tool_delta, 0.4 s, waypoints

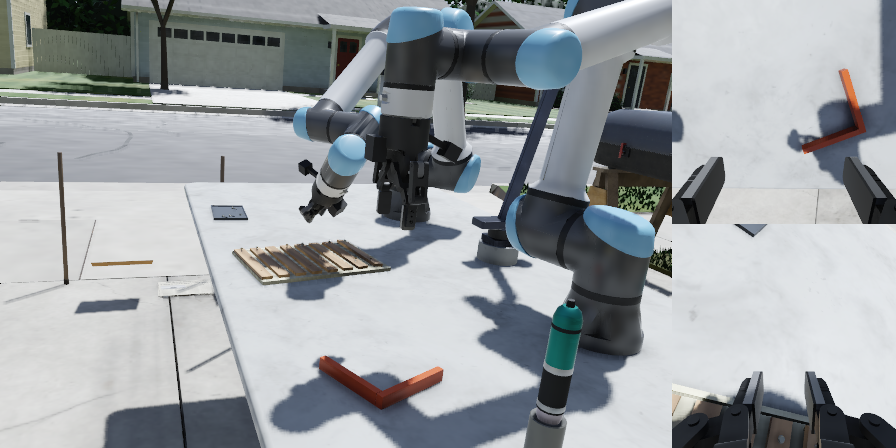R -23 351 1376, -22 65 73, 72 -39 57, 32. L 107 213 860, 0 100 0, 31 0 -95, 85. Camera 443, 2 26 96, 100 -7 0

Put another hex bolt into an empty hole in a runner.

R610497603502452478500 L500500500500500500501
